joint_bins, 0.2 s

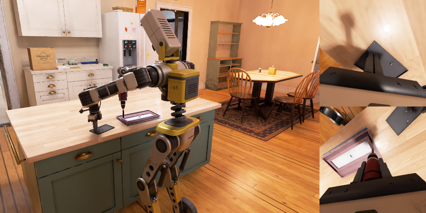R joints 83 15 -87 79 -96 90 -86, 484 -30 178, 0 1 -100, 50 87 0, 35. L joints 62 41 -85 81 -109 73 75, 478 229 15, 0 0 -100, 53 -85 0, 2. Torso joints 429. Base. Camera -730 1027 620, 60 -74 -30, -77 -63 2

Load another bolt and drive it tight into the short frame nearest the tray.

128 127 128 127 128 128 128 0 128 128 128 128 128 128 128 0 128 128 128 128
